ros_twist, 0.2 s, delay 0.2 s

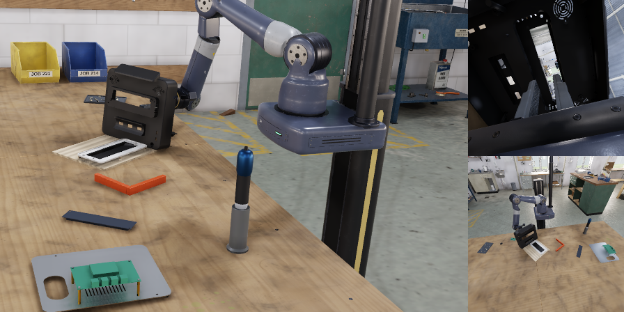R 469 -252 124, 83 55 12, -10 -7 99, 24. Base. Camera 1032 1651 664, -40 -86 -33, -92 39 8

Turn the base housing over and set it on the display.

twist: {linear: {x: 0.056, y: 0.032, z: 0.010}, angular: {x: 0.00, y: 0.00, z: 0.00}}
gripper: {position: 0.024}
cmd_vel: {linear: {x: 0.000, y: 0.000}, angular: {z: 0.00}}
